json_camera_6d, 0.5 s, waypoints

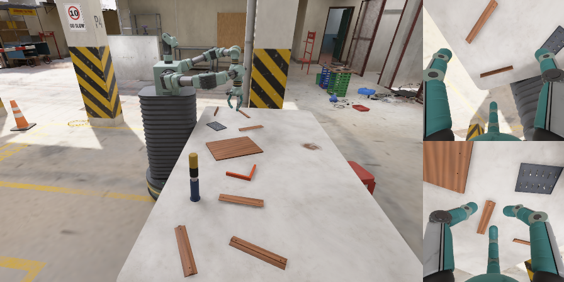R 170 -236 1537, -1 88 47, -15 -46 87, 47, tips 0 -40 148, 24 14 145, -24 14 145. L 185 -481 1817, 0 89 47, 3 47 -88, 142, tips 0 82 147, 71 -41 147, -71 -41 147. Base. Camera 702, 0 -88 -47
{"right": {"position": [0.170, -0.236, 1.537], "rotation": [-0.988, 0.061, -0.139, -0.151, -0.463, 0.873], "gripper": 0.047, "thumb": [0.000, -0.040, 0.148], "index": [0.024, 0.014, 0.145], "middle": [-0.024, 0.014, 0.145]}, "left": {"position": [0.185, -0.481, 1.817], "rotation": [1.000, -0.013, 0.022, 0.025, 0.465, -0.885], "gripper": 0.142, "thumb": [0.000, 0.082, 0.147], "index": [0.071, -0.041, 0.147], "middle": [-0.071, -0.041, 0.147]}, "base": [0.000, 0.000, 0.000]}

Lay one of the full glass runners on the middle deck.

{"right": {"position": [0.296, -0.162, 1.651], "rotation": [-0.941, 0.154, -0.301, -0.339, -0.442, 0.831], "gripper": 0.072, "thumb": [0.000, -0.044, 0.147], "index": [0.038, 0.022, 0.146], "middle": [-0.038, 0.022, 0.146]}, "left": {"position": [0.185, -0.481, 1.817], "rotation": [1.000, -0.013, 0.022, 0.025, 0.464, -0.885], "gripper": 0.142, "thumb": [0.000, 0.082, 0.147], "index": [0.071, -0.041, 0.147], "middle": [-0.071, -0.041, 0.147]}, "base": [0.000, 0.000, 0.000]}
